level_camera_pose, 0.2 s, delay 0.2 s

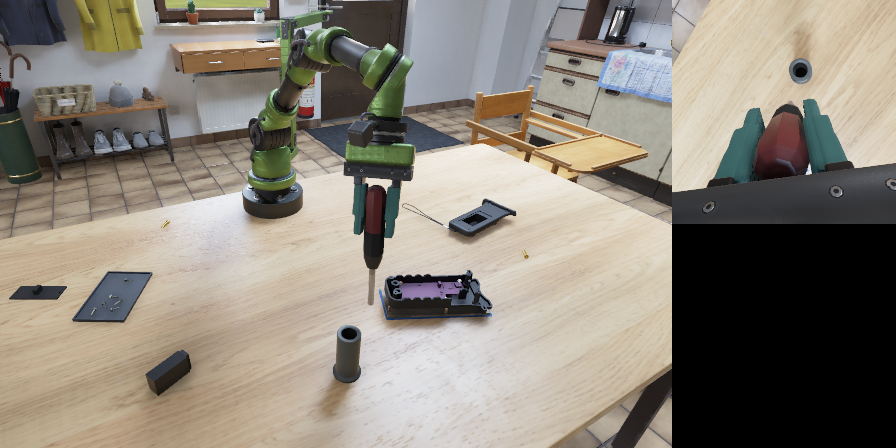R 66 325 533, -4 94 -35, -97 5 24, 35. Camera 584, 2 52 86, 100 -3 0
R517581383496594465403505524035

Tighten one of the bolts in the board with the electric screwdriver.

R533584401500595469400502504000
